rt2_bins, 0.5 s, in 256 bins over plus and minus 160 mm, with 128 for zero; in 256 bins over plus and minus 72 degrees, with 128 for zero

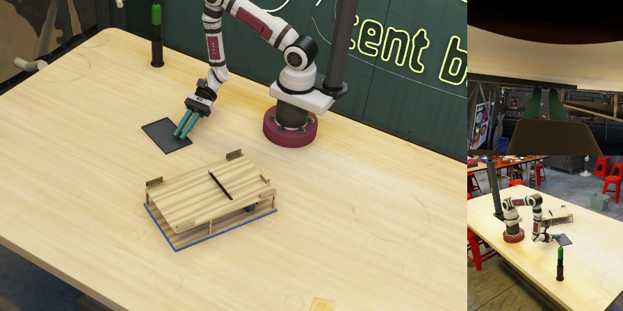R 235 -257 20, 92 2 -39, -2 100 0, 11. Camera 1498 624 1301, -66 -36 -66, -52 85 5

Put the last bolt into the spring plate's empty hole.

0 128 128 126 128 128 128 220
